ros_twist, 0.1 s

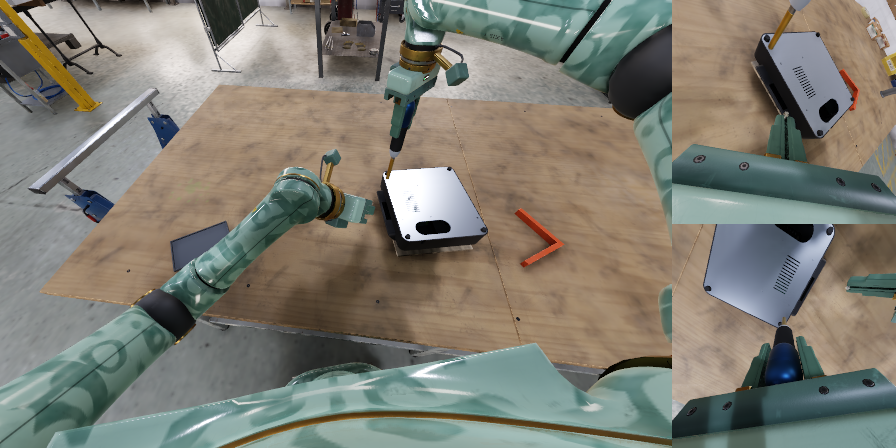R 599 -224 237, -1 0 -100, -61 79 0, 35. L 470 -132 120, 27 -71 -65, -70 -61 37, 2. Base. Head -9 56. Camera 165 -11 530, 56 -9 -83, -15 -99 0

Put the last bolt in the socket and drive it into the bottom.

right_twist: {linear: {x: 0.000, y: 0.000, z: 0.000}, angular: {x: 0.00, y: 0.00, z: 0.00}}
right_gripper: {position: 0.000}
left_twist: {linear: {x: -0.031, y: -0.204, z: 0.023}, angular: {x: -0.07, y: -1.09, z: -0.81}}
left_gripper: {position: 0.000}
cmd_vel: {linear: {x: 0.000, y: 0.000}, angular: {z: 0.00}}
head: {pan: 0.00, tilt: 0.00}
